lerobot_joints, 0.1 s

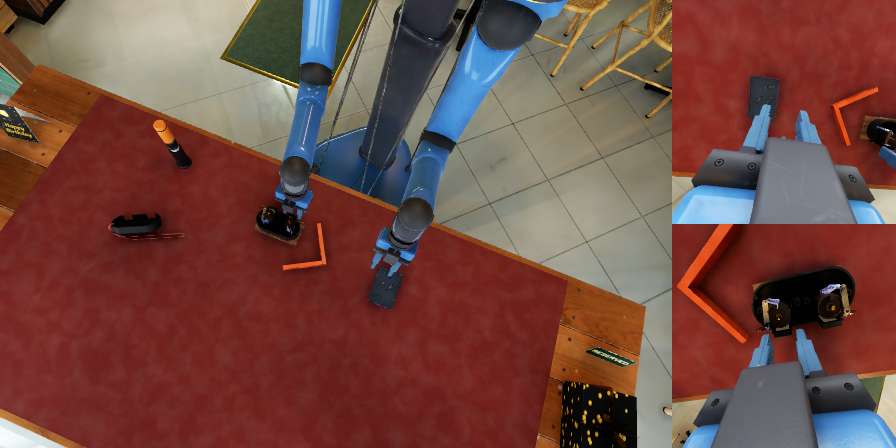R joints -28 16 86 -2 -95 13, 504 3 77, 11 2 -99, 25 -97 0, 35. L joints 13 4 117 0 -99 -1, 507 311 177, 36 7 -93, 20 -98 0, 38. Torso joints 706. Base. Camera 784 273 1154, -29 -13 -95, -59 80 7
{"right_j1.pos": -28.0, "right_j2.pos": 15.6, "right_j3.pos": 86.1, "right_j4.pos": -1.6, "right_j5.pos": -95.1, "right_j6.pos": 13.4, "right_grip.pos": 37, "left_j1.pos": 12.9, "left_j2.pos": 4.1, "left_j3.pos": 117.1, "left_j4.pos": 0.4, "left_j5.pos": -99.2, "left_j6.pos": -0.9, "left_grip.pos": 41, "t1.pos": 706.4, "forward.pos": 0.0, "left.pos": 0.0, "turn_left.pos": 0.0}

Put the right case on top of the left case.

{"right_j1.pos": -28.2, "right_j2.pos": 15.6, "right_j3.pos": 88.8, "right_j4.pos": -1.6, "right_j5.pos": -97.9, "right_j6.pos": 13.5, "right_grip.pos": 41, "left_j1.pos": 12.9, "left_j2.pos": 4.1, "left_j3.pos": 117.1, "left_j4.pos": 0.4, "left_j5.pos": -99.2, "left_j6.pos": -0.9, "left_grip.pos": 41, "t1.pos": 706.5, "forward.pos": 0.1, "left.pos": -0.1, "turn_left.pos": 0.0}
